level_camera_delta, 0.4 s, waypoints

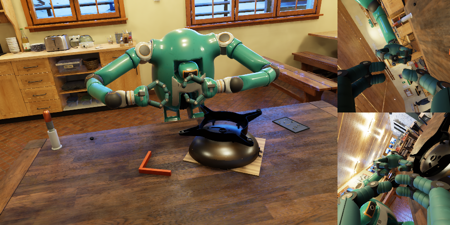R -28 351 984, 99 1 16, 8 86 -50, 5, tips 0 -11 129, 12 10 130, -12 11 130. L 35 350 994, -99 0 -14, 7 86 -50, 27, tips 0 23 129, 12 -22 131, -12 -21 131. Base. Camera 614, -3 41 91, 100 8 0

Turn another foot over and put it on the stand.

R515501501501501499495t500503498i500498499m500498498 L486504499500500500499t500500500i500501500m500501500 B500500500
